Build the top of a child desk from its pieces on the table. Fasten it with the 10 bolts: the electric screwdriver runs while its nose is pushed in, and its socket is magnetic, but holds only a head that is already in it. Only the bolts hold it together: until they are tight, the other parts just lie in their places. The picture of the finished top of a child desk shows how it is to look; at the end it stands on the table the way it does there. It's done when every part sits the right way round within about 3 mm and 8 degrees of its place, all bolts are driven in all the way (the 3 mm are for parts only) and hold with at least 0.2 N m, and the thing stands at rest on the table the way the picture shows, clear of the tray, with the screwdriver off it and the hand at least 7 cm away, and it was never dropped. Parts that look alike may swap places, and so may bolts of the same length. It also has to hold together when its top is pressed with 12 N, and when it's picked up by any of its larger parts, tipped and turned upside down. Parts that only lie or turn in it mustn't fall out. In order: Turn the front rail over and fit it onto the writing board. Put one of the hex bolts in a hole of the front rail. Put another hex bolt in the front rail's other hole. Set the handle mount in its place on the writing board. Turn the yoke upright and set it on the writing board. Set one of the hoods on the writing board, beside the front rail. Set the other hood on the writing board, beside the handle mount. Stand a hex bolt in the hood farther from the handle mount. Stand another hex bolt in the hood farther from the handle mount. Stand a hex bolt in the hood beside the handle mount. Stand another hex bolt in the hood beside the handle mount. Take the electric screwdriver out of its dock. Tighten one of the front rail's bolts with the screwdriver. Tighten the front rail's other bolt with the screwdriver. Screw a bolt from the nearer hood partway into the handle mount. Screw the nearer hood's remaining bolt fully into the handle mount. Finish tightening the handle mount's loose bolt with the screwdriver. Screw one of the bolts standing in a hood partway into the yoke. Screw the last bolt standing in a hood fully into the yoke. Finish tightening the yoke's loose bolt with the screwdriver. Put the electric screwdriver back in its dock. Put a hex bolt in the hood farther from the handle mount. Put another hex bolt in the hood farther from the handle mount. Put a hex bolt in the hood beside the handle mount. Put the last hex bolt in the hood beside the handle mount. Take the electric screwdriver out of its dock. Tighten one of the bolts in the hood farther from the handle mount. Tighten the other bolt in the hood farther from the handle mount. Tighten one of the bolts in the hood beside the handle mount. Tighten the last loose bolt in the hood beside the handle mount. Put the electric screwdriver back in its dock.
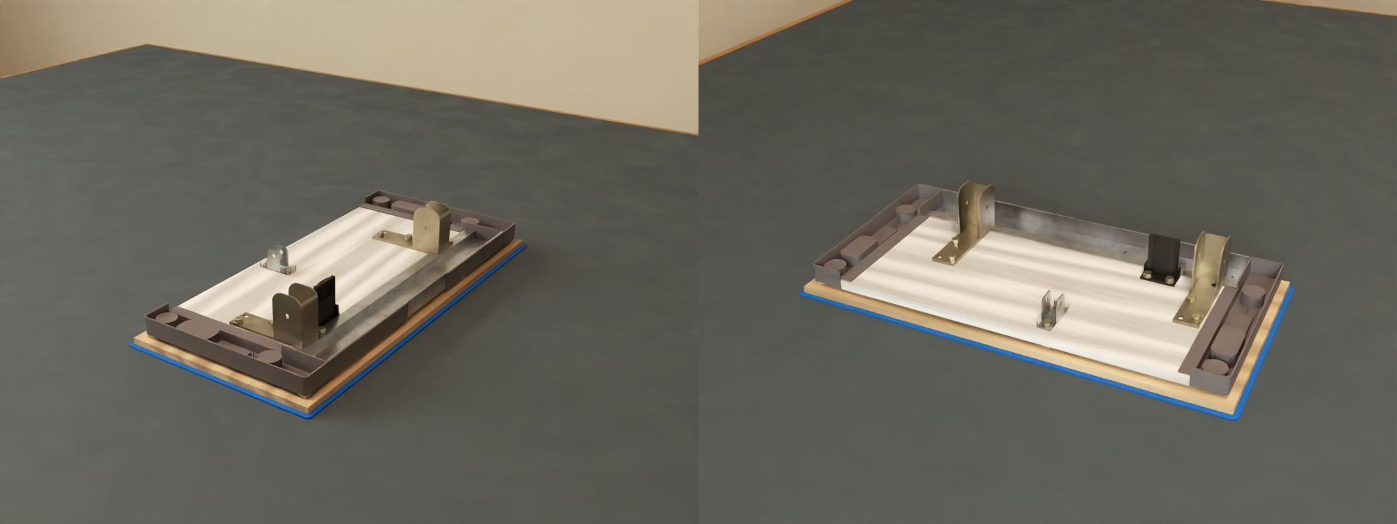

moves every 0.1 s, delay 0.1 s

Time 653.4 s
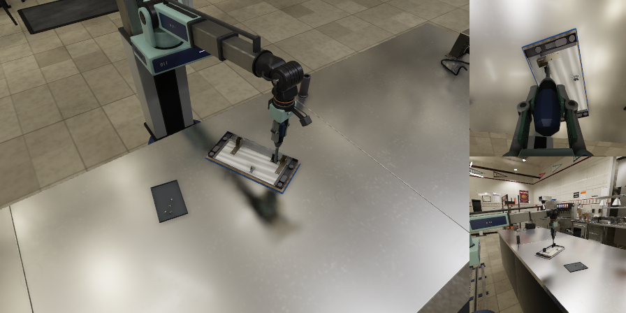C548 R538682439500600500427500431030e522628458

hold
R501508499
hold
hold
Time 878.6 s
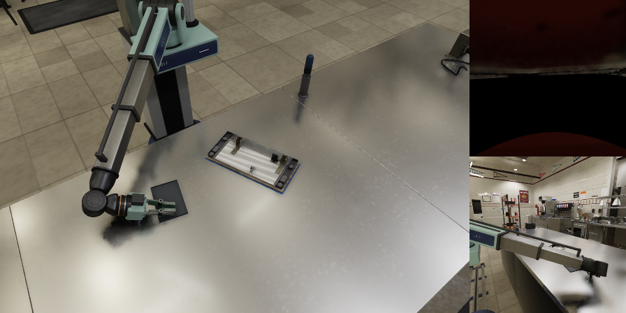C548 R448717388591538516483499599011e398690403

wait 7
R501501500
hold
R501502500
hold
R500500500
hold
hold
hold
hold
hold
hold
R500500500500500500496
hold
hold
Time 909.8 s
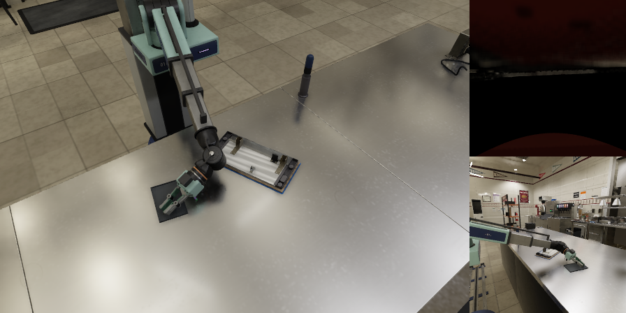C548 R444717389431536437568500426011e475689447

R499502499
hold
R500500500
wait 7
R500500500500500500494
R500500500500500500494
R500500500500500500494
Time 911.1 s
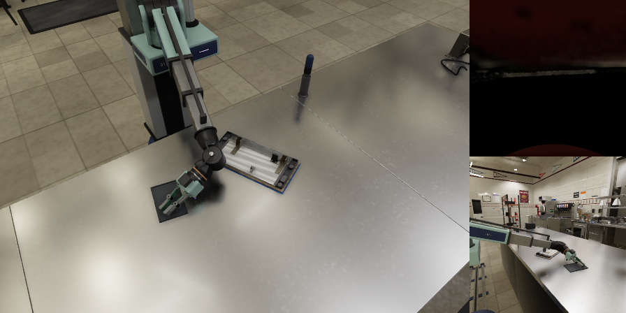C548 R444717389432537437568500426011e475689446

hold
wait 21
R500499500
R501496500501500499500
R506494502502500498500
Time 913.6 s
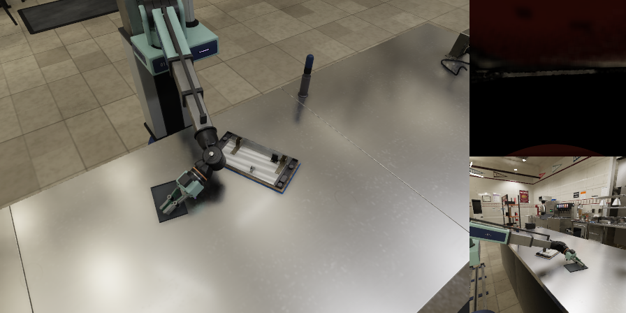C548 R444717389432537437568500426006e475689446

R513492505503501496500
R523492509505501494500
R533491512507501491500
R543492515510501488500
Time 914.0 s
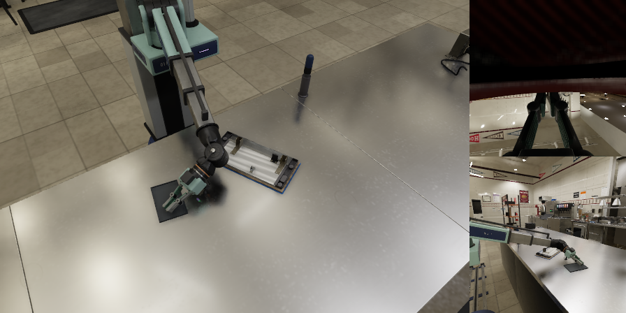C548 R451714391434544440567499426006e479683447

R552493518512501485500
R557495520514501483500
R560496521515500482500
R561496521517500482500
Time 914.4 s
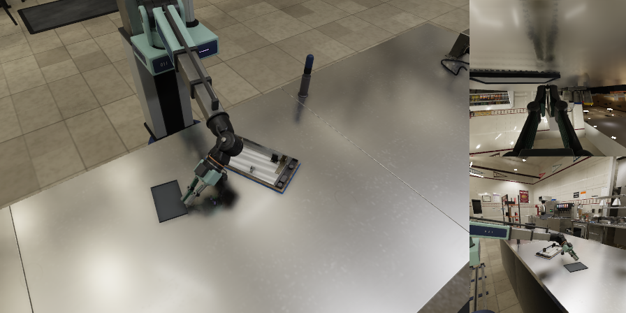C548 R466712397441561447566498425006e490671448

R563495521518499482500
R563495521519497482500
R563495522519496482500
R562495522519495482500
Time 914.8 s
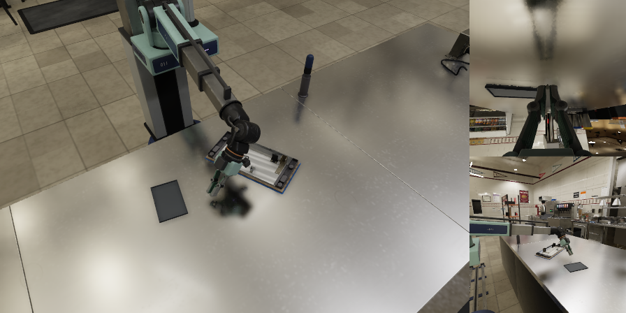C548 R487711404457581461567500426006e501661447

R562495522520495482500
R562496522521494482500
R562495522521493482500
R560495522521492482500
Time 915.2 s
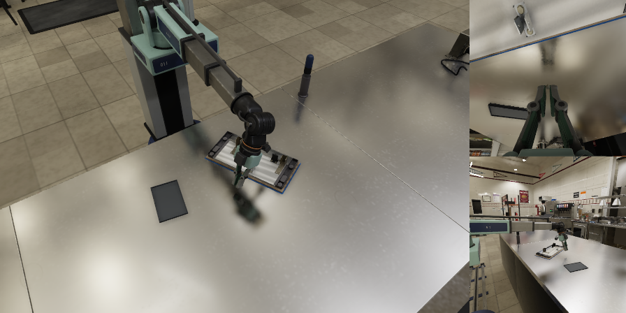C548 R508709411477595479572503430006e510653443

R559495522521491482500
R554497520519491483500
R548500518517492485500
R538503515513494488500
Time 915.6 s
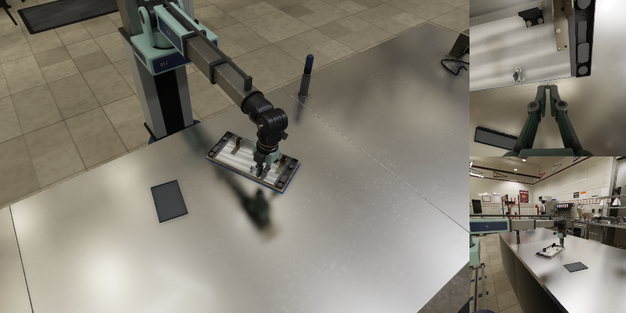C548 R527708419497600501579503439006e517650439

R529505511510495491500
R518506508507497494500
R510506505
R504504502
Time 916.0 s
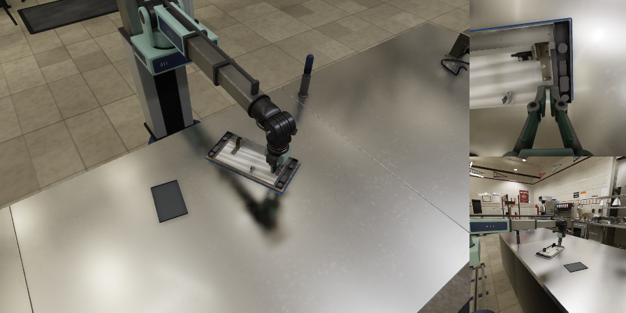C548 R537709423506599512582502443006e520652436

hold
hold
hold
hold
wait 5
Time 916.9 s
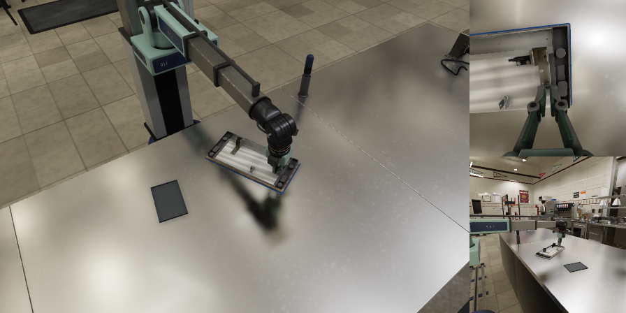C548 R537710423507599513582502443006e520653436

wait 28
R500502500
R500503501
R501505501
R501505500
hold
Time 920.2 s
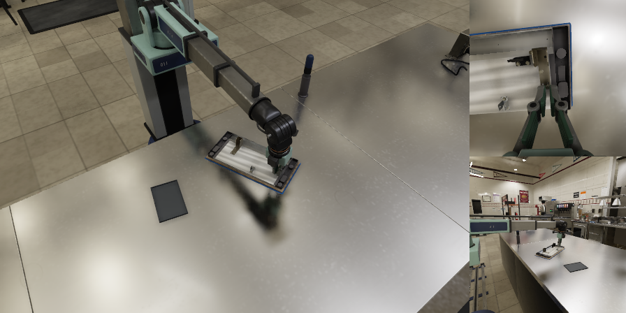C548 R538711423507599513582502443006e520654436

hold
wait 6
R500500501501500499500
R500500501502500499500
hold
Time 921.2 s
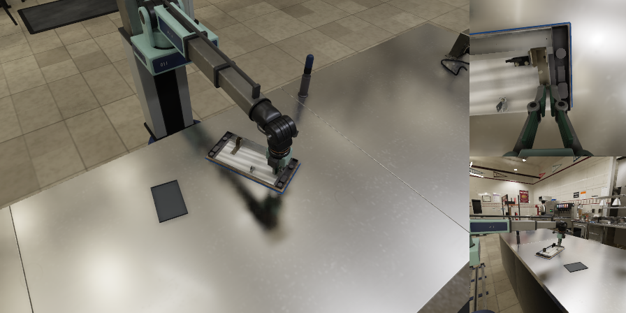C548 R538712423508599513582501443006e520654436

hold
R500500500501500500500
hold
hold
